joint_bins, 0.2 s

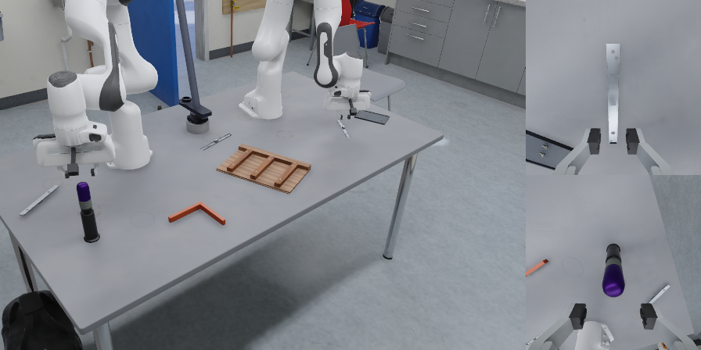R joints -17 -6 -26 140 -4 45 -11, 402 -681 239, 1 -1 -100, -48 -88 1, 60. L joints -26 9 0 161 2 10 -62, 392 524 62, 1 0 -100, -56 -83 0, 28. Camera 1582 -1088 986, -61 58 -54, 67 74 4

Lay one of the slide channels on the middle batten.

128 128 128 128 128 128 128 190 128 132 128 127 128 124 128 88
